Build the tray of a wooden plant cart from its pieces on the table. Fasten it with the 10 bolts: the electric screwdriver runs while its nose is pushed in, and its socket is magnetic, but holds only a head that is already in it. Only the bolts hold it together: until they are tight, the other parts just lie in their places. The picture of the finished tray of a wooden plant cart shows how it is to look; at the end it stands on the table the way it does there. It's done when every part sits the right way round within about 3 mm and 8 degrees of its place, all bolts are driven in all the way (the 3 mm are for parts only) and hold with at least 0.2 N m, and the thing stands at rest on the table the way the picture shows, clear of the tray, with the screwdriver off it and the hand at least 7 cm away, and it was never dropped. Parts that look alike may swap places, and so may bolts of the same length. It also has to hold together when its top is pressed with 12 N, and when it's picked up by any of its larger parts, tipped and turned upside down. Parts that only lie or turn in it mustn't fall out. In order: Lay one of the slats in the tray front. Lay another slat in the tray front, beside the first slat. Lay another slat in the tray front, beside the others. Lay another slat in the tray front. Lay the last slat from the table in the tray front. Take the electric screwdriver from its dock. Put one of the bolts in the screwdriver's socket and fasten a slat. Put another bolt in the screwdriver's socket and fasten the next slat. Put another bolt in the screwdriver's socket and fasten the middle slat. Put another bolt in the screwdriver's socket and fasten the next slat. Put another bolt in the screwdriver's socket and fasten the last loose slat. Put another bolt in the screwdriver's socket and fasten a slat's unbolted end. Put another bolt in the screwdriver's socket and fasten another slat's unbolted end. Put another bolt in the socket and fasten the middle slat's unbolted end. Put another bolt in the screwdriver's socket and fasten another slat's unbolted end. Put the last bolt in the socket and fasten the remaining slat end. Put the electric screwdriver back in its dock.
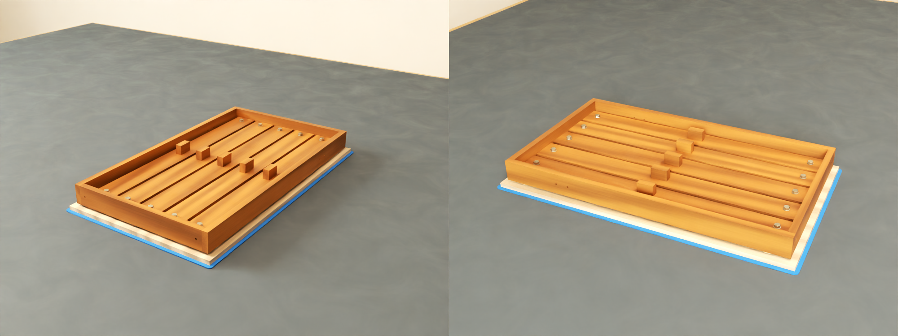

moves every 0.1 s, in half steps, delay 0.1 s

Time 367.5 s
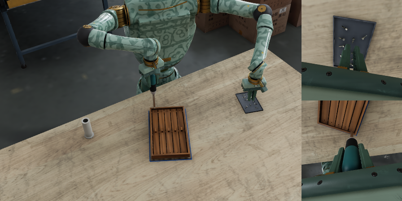C544 R483792582501600500415501447031e413729598 L608835593499600500400499491009e622747657

hold
hold
hold
hold
hold
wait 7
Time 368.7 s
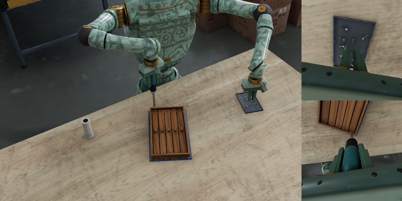C544 R483792582501600500415501447031e413729598 L608835593499600500400499491009e622747657

hold
hold
hold
hold
hold
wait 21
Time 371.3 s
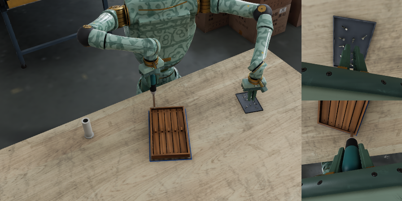C544 R483792582501600500415501447031e413729598 L608835593499600500400499491009e622747657

hold
hold
hold
hold
hold
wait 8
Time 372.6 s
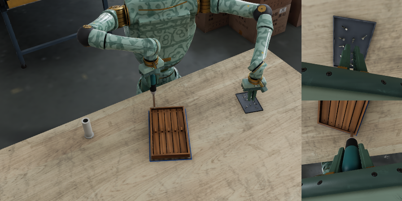C544 R483792582501600501415501447031e413729598 L608835593499600500400499491009e622747657

hold
hold
hold
hold
hold
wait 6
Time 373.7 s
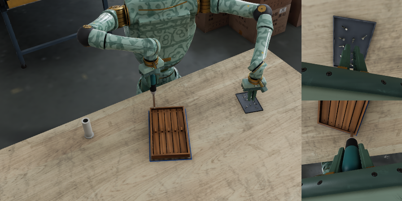C544 R483792582501600500415501447031e413729598 L608835593499600500400499491009e622747657

hold
hold
hold
hold
hold
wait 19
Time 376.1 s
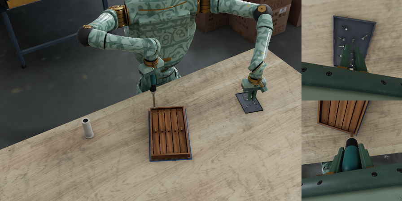C544 R483792582501600500415501447031e413729598 L608835593499600500400499491009e622747657

hold
hold
hold
hold
hold
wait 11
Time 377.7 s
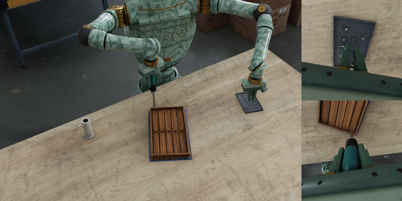C544 R483792582501600501415501447031e413729598 L608835593499600500400499491009e622747657

hold
hold
hold
hold
hold
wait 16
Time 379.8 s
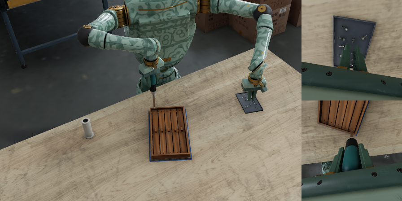C544 R483792582501600500415501447031e413729598 L608835593499600500400499491009e622747657

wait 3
R500500500 L500502500
R499512497 L500508500500502500500
R500522496 L500516500500504500500
R502520496 L499522502500504500500
R501514498 L497522501499504502500
R499510502 L499518502
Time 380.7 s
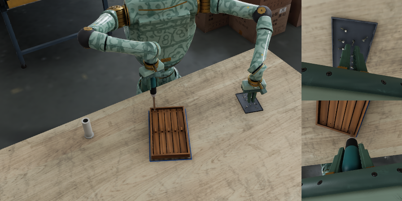C544 R483796581501600501415501447031e413731597 L608838593499600500400499493009e622749656

R499506502 L500512500
L500508500
L500506500
hold
hold
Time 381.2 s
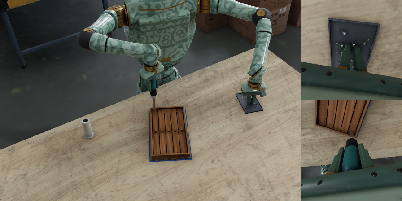C544 R483798581501600501415501447031e413733597 L608842593498600500400498494009e621751655

L500500500500500500497
hold
L499500502500500500497
hold
hold
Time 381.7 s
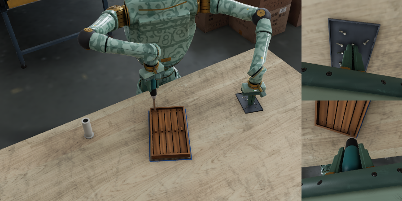C544 R483798581501600500415501447031e413732597 L608842593499600500400499494002e621751655

L499500502500500500504
hold
hold
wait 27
R500500500 L499496502
R500504500 L499492502
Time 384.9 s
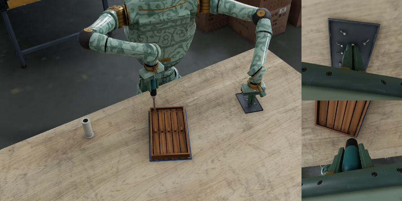C544 R483798581501600501415501447031e413732597 L608842593499600500400499494002e621751655

R499508502 L498484499498500499500
R499510502 L496474498496500500500
R499510502 L488462497488502501500
L478452495481502503500
L465446491472502503500
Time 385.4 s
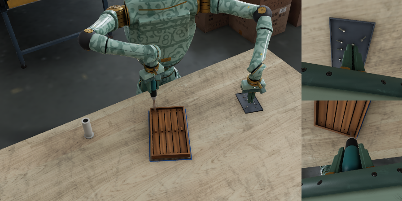C544 R483800581501600500415501447031e413734597 L607837592499600496400498494002e623748658

R499506502 L449446486463504503500
L435450484457506503500e518486539
R500508500 L423458481453506503500
R500508500500500500500 L415466479453506503500
L409470479453506503500
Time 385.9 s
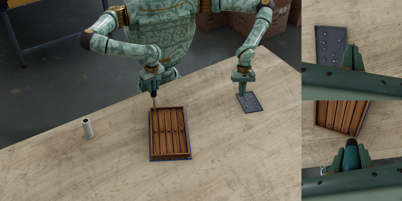C544 R484800581501600500415501447031e414734597 L592823589496592461400495499002e628745668

L411474479451504502500
L411474479451504502500
L407474482449506501500
L406476484449504501500
L408474485449502501500
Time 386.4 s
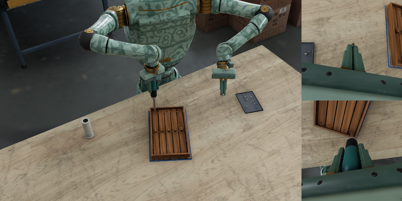C544 R484800581500600500415500447031e414734597 L567816584492566425400495507002e627755664

L410472486449502501500
L417474489453502501500
R497508501 L430476490461502500500
L447480491468502499500e461542469
L464488493478500499500
